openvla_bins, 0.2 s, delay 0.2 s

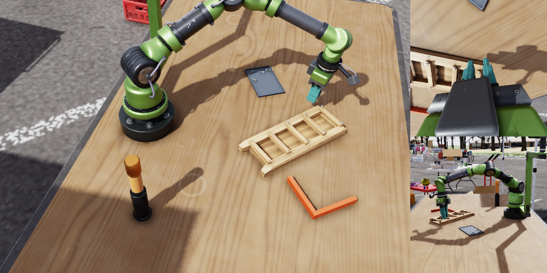R 341 -130 1232, -8 60 80, 56 -63 53, 22. Camera 888, 1 -67 -74

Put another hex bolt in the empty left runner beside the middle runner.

104 112 144 149 118 150 36
